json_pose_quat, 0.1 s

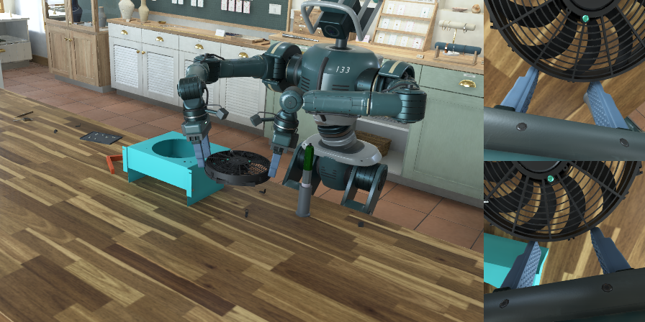R 579 -123 204, -10 18 -98, 89 46 0, 63. L 484 55 198, 7 -16 -98, -88 -48 1, 62. Base. Camera 1632 771 770, -75 -54 -38, -60 80 5
{"right": {"position": [0.579, -0.123, 0.204], "rotation": [0.089, -0.515, -0.851, -0.053], "gripper": 0.063}, "left": {"position": [0.484, 0.055, 0.198], "rotation": [0.050, 0.858, -0.507, 0.072], "gripper": 0.062}, "base": [0.000, 0.000, 0.000]}

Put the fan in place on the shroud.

{"right": {"position": [0.568, -0.101, 0.204], "rotation": [0.117, -0.501, -0.855, -0.069], "gripper": 0.060}, "left": {"position": [0.492, 0.039, 0.204], "rotation": [0.067, 0.857, -0.499, 0.105], "gripper": 0.060}, "base": [0.000, -0.009, 0.000]}
